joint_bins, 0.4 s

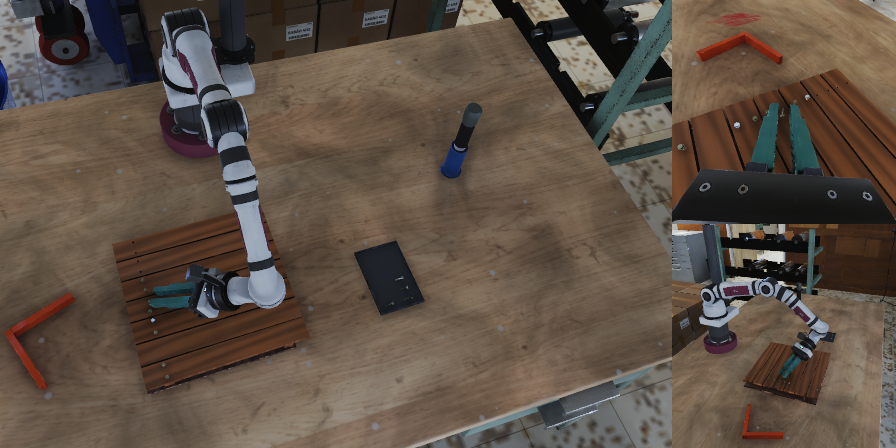R joints -1 72 59 -81 108 -75, 425 -167 65, -41 -74 -53, -87 49 0, 13. Camera 1003 -117 1210, -47 24 -85, 32 94 8

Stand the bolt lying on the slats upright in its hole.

129 129 126 128 129 128 52
